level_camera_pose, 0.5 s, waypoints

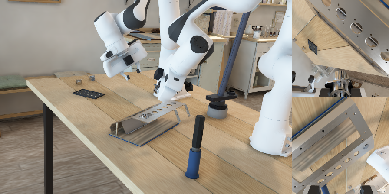R -27 369 1441, 55 83 -8, 77 -47 44, 46. L 89 373 1290, -37 73 57, -11 58 -81, 24. Camera 595, 3 31 95, 100 -8 0
R493592610555583492577453544046 L522593573463573557489558419024

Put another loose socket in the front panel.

R475597637544589493589457515046 L519597570475589538423506437000
